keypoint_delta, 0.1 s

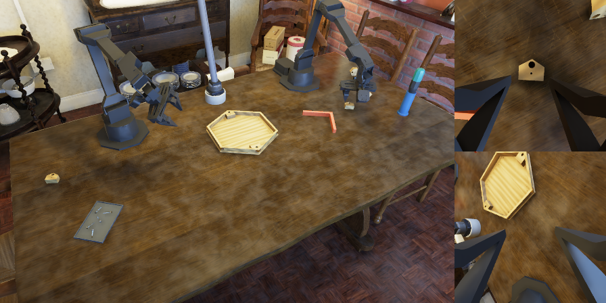R -182 668 953, 45 85 27, -19 39 -90, 66. L 571 810 1283, 1 97 26, 100 1 -9, 51. Camera 1619, 0 66 75, 100 0 0

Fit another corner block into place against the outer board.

R496499500502500500501500500 L500503502502499499502499500
